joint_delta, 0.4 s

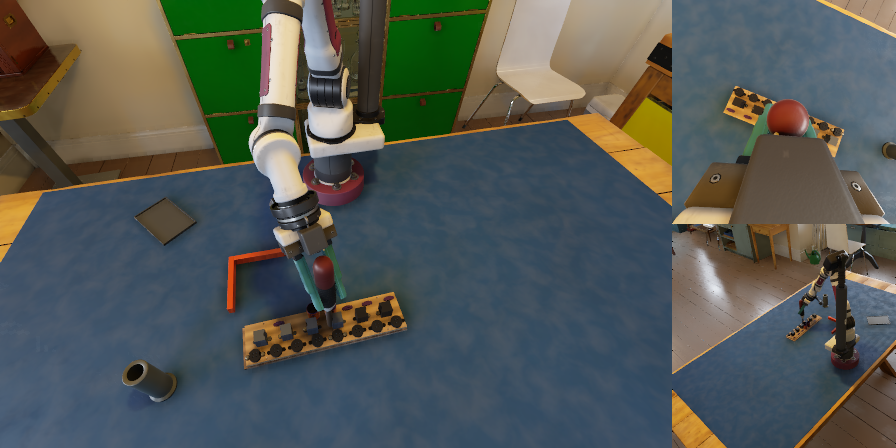R joints 22 19 123 50 28 -100, 420 -78 153, 49 18 -85, 34 -94 0, 31. Camera 654 -95 614, -63 9 -77, 18 98 -3

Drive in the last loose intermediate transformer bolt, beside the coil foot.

R500498499504501497470
